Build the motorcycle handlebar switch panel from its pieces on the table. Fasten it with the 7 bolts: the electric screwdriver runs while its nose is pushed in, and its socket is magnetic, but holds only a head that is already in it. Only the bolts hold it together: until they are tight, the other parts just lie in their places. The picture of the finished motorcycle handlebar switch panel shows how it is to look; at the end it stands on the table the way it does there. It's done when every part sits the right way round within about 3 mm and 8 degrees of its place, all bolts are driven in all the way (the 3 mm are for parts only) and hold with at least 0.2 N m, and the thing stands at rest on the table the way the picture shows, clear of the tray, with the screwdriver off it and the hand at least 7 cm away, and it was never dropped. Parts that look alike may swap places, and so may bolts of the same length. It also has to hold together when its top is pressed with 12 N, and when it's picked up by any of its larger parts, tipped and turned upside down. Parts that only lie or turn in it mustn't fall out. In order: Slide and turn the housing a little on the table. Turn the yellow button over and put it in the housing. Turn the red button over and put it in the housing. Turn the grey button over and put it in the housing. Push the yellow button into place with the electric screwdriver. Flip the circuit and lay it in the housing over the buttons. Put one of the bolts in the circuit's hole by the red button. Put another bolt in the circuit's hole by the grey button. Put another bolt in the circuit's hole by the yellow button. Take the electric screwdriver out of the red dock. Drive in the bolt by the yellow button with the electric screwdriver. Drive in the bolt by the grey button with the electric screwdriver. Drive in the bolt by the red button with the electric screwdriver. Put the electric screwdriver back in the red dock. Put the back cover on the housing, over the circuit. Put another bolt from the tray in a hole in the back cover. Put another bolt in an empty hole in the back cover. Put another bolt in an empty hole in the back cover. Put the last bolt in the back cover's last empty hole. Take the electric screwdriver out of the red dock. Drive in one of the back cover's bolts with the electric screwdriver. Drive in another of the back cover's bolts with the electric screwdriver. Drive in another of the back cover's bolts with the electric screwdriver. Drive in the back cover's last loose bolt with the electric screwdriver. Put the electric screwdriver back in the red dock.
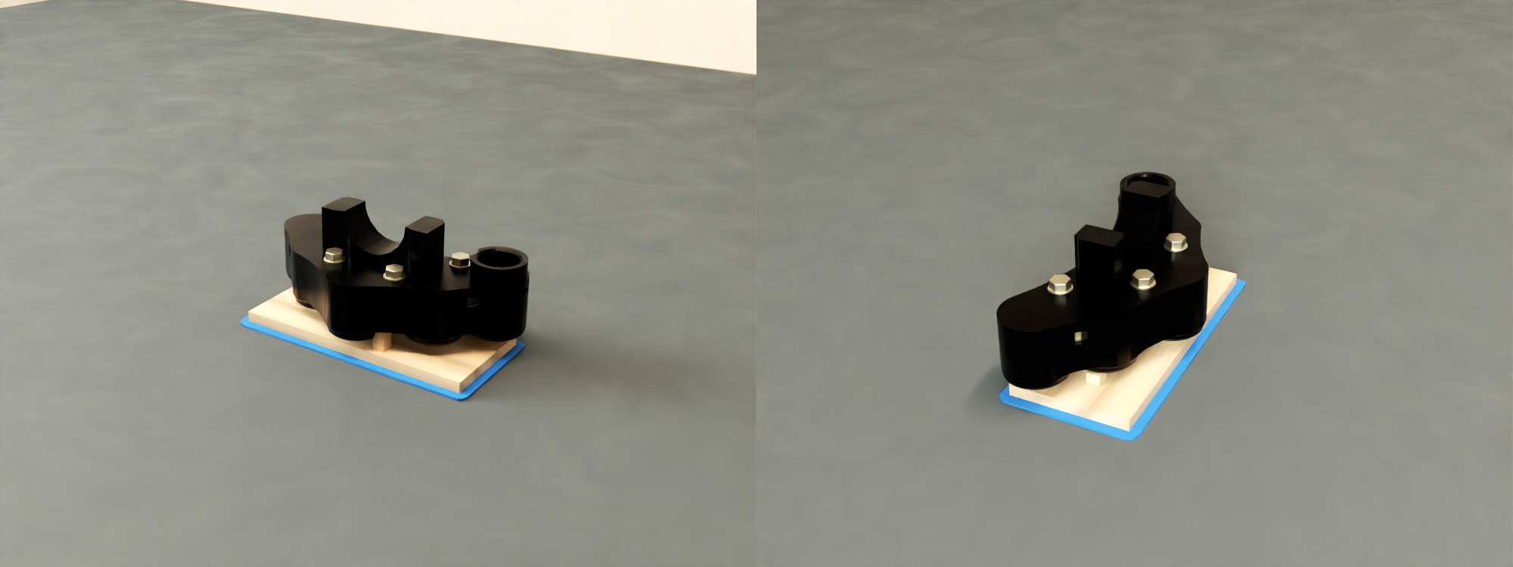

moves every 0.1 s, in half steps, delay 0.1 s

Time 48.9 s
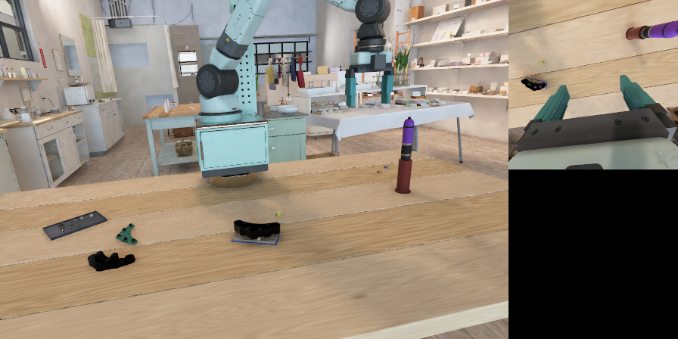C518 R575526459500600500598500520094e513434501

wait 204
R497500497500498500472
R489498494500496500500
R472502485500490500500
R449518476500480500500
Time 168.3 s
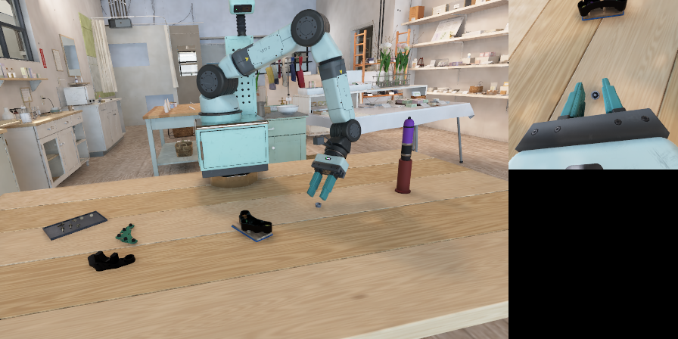C518 R540592460458580458430500571034e536466491

R510502509543500458500
R508500508542502461500
R508500510537502465500
R508500508531500470500
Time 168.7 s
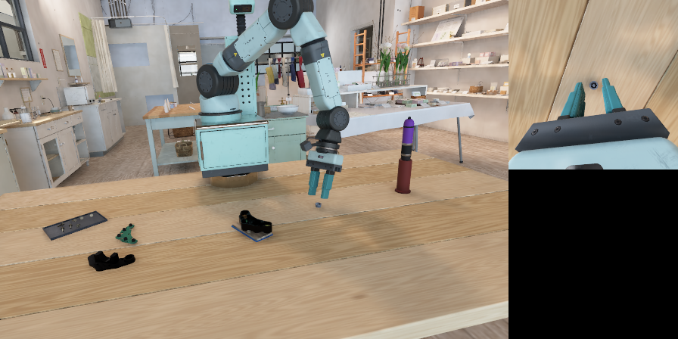C518 R542592462487598488431500572034e519459476

R507498506521500478500
R503498503514500486500
R503498501507500491500
R500500500505500496500
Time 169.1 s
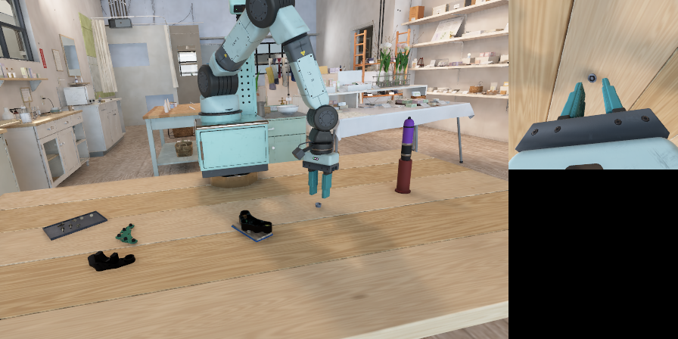C518 R543592463499600499430500572034e509459468

hold
R500500500
hold
hold
hold
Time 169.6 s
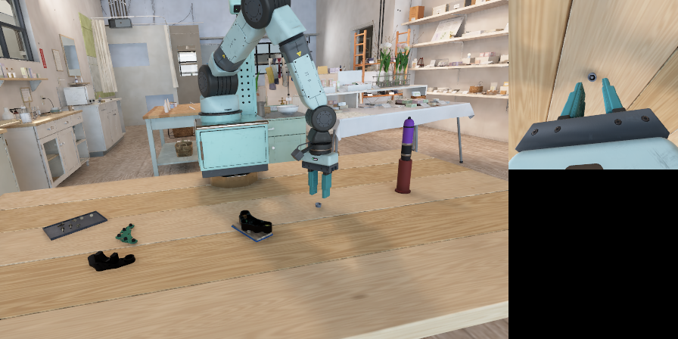C518 R543592463500600500430500572034e508459467

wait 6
R500506500503500501500
R503512501509500501500
R503518501513500501500
R503520501515500500500
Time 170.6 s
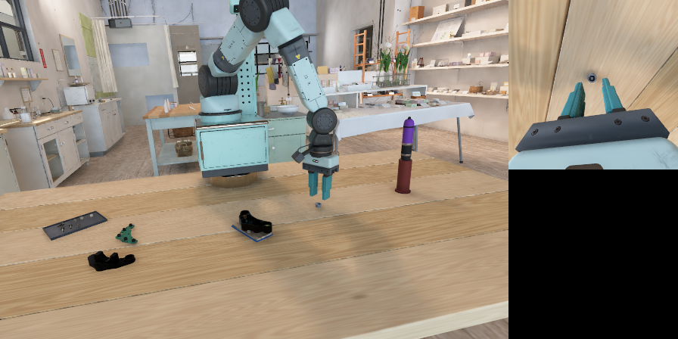C518 R543594463499600505430496572034e505463463

R503522501513500499500
R503520501
R501516502
R500510500
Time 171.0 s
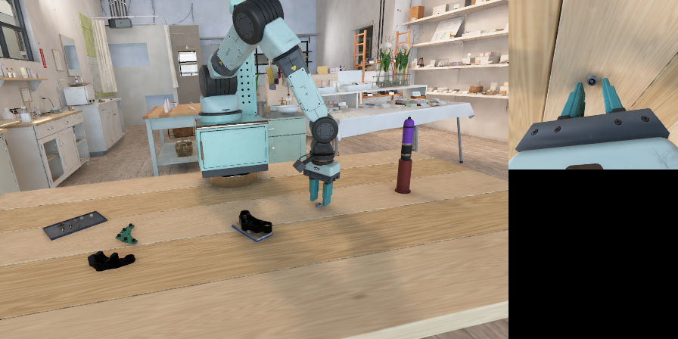C518 R544598463500599511430492571034e503469458

R500506500
hold
hold
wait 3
R500500500501500502497
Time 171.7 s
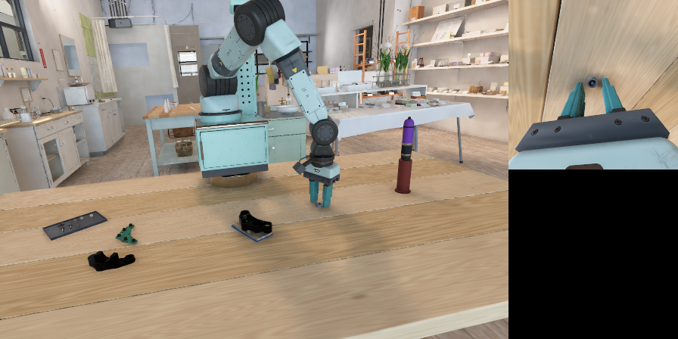C518 R544599463500599511430492571034e503469458

R500500500501500502496
R500500500500500500508
R500500500500500500497
hold
